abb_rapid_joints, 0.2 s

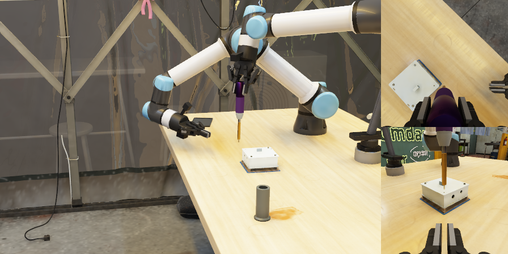R joints -6 52 68 44 51 9, 599 -189 88, -69 70 -19, 71 71 0, 6. L joints 44 21 76 99 107 89, 486 -76 287, 23 20 -95, 71 -71 2, 32. Camera 979 1712 656, -16 -95 -27, -99 17 -1
T_ROB_R: MoveAbsJ [-5.8,51.6,68.4,44.0,51.3,8.9], vmax, fine, tool0;
T_ROB_R: g_MoveTo 6.0;
T_ROB_L: MoveAbsJ [43.9,21.2,75.6,98.7,107.3,88.7], vmax, fine, tool0;
T_ROB_L: g_MoveTo 31.5;

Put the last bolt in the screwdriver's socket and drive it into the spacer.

T_ROB_R: MoveAbsJ [-5.7,51.6,68.4,43.9,51.3,8.9], vmax, fine, tool0;
T_ROB_R: g_MoveTo 8.0;
T_ROB_L: MoveAbsJ [43.9,18.5,80.5,100.4,107.3,88.9], vmax, fine, tool0;
T_ROB_L: g_MoveTo 21.8;
